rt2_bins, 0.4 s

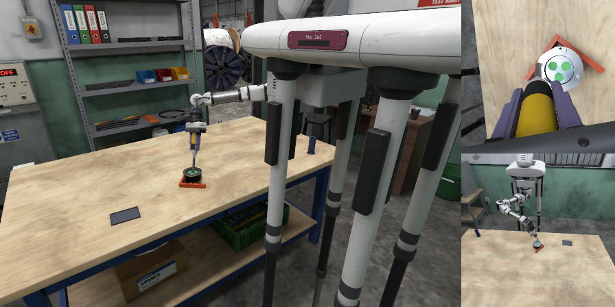R 686 144 183, -27 29 -92, 96 15 -24, 33. Base. Camera -361 636 678, 75 -50 -42, -56 -83 -2

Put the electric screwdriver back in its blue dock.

0 124 116 145 123 124 128 255 128 128 128
